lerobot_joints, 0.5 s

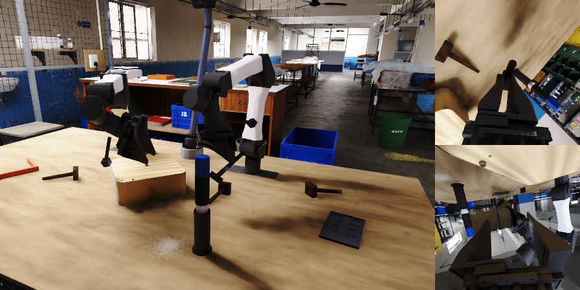R joints 31 48 45 61 28 -62, 441 87 914, -28 86 -42, -95 -32 -2, 74. L joints 16 -9 113 55 117 -43, 356 323 915, 44 35 -83, 68 48 56, 11. Camera 1135 604 1220, -88 -37 -30, -39 92 2
{"right_j1.pos": 31.3, "right_j2.pos": 47.6, "right_j3.pos": 45.1, "right_j4.pos": 61.0, "right_j5.pos": 27.7, "right_j6.pos": -61.7, "right_grip.pos": 99, "left_j1.pos": 16.4, "left_j2.pos": -8.8, "left_j3.pos": 113.1, "left_j4.pos": 54.6, "left_j5.pos": 117.5, "left_j6.pos": -43.1, "left_grip.pos": 15}

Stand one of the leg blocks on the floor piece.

{"right_j1.pos": 31.3, "right_j2.pos": 47.6, "right_j3.pos": 45.1, "right_j4.pos": 61.0, "right_j5.pos": 27.7, "right_j6.pos": -61.7, "right_grip.pos": 99, "left_j1.pos": 24.3, "left_j2.pos": -8.3, "left_j3.pos": 108.2, "left_j4.pos": 63.4, "left_j5.pos": 121.1, "left_j6.pos": -54.3, "left_grip.pos": 1}
